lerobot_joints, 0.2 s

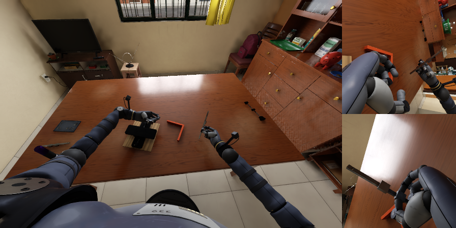R joints 5 35 -37 99 0 -14 146, 539 -110 106, 47 88 -5, 75 -43 -50, 2, tips 17 35 106, 18 60 107, 6 45 63, -10 43 56, -22 42 51. L joints 25 36 -28 70 116 -71 22, 511 157 155, -42 -91 0, -78 37 50, 16, tips 17 -25 106, 17 -68 107, 6 -44 74, -10 -40 66, -21 -39 59. Torso joints 752. Base. Head 9 50. Camera 126 12 699, 63 10 -77, 16 -99 0
{"right_j1.pos": 5.0, "right_j2.pos": 35.1, "right_j3.pos": -37.3, "right_j4.pos": 99.2, "right_j5.pos": -0.2, "right_j6.pos": -13.9, "right_j7.pos": 146.3, "right_grip.pos": 3, "right_thumb_x.pos": 17.3, "right_thumb_y.pos": 35.0, "right_thumb_z.pos": 105.6, "right_index_x.pos": 18.2, "right_index_y.pos": 60.1, "right_index_z.pos": 106.9, "right_middle_x.pos": 6.1, "right_middle_y.pos": 44.8, "right_middle_z.pos": 62.9, "right_ring_x.pos": -10.1, "right_ring_y.pos": 43.2, "right_ring_z.pos": 55.8, "right_little_x.pos": -21.8, "right_little_y.pos": 42.0, "right_little_z.pos": 50.6, "left_j1.pos": 25.0, "left_j2.pos": 35.7, "left_j3.pos": -27.9, "left_j4.pos": 69.8, "left_j5.pos": 116.4, "left_j6.pos": -71.5, "left_j7.pos": 22.0, "left_grip.pos": 17, "left_thumb_x.pos": 16.9, "left_thumb_y.pos": -25.0, "left_thumb_z.pos": 106.0, "left_index_x.pos": 17.1, "left_index_y.pos": -68.2, "left_index_z.pos": 107.3, "left_middle_x.pos": 6.3, "left_middle_y.pos": -43.8, "left_middle_z.pos": 73.9, "left_ring_x.pos": -9.8, "left_ring_y.pos": -40.0, "left_ring_z.pos": 65.9, "left_little_x.pos": -20.9, "left_little_y.pos": -39.4, "left_little_z.pos": 59.5, "t1.pos": 751.8, "forward.pos": 0.0, "left.pos": 0.0, "turn_left.pos": 0.0, "pan.pos": 9.3, "tilt.pos": 50.0}

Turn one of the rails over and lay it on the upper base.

{"right_j1.pos": 7.1, "right_j2.pos": 34.5, "right_j3.pos": -39.4, "right_j4.pos": 98.2, "right_j5.pos": 0.6, "right_j6.pos": -14.1, "right_j7.pos": 145.7, "right_grip.pos": 0, "right_thumb_x.pos": 19.2, "right_thumb_y.pos": 45.9, "right_thumb_z.pos": 100.7, "right_index_x.pos": 20.2, "right_index_y.pos": 49.0, "right_index_z.pos": 100.9, "right_middle_x.pos": 6.2, "right_middle_y.pos": 44.6, "right_middle_z.pos": 62.7, "right_ring_x.pos": -10.7, "right_ring_y.pos": 42.6, "right_ring_z.pos": 55.6, "right_little_x.pos": -21.4, "right_little_y.pos": 42.0, "right_little_z.pos": 50.5, "left_j1.pos": 23.8, "left_j2.pos": 36.7, "left_j3.pos": -26.8, "left_j4.pos": 69.9, "left_j5.pos": 117.1, "left_j6.pos": -71.4, "left_j7.pos": 21.6, "left_grip.pos": 17, "left_thumb_x.pos": 16.9, "left_thumb_y.pos": -24.9, "left_thumb_z.pos": 106.0, "left_index_x.pos": 17.1, "left_index_y.pos": -68.1, "left_index_z.pos": 107.3, "left_middle_x.pos": 6.3, "left_middle_y.pos": -43.8, "left_middle_z.pos": 74.0, "left_ring_x.pos": -9.9, "left_ring_y.pos": -40.1, "left_ring_z.pos": 65.2, "left_little_x.pos": -20.6, "left_little_y.pos": -39.4, "left_little_z.pos": 59.6, "t1.pos": 751.8, "forward.pos": 7.5, "left.pos": 0.1, "turn_left.pos": 1.7, "pan.pos": 9.2, "tilt.pos": 50.0}
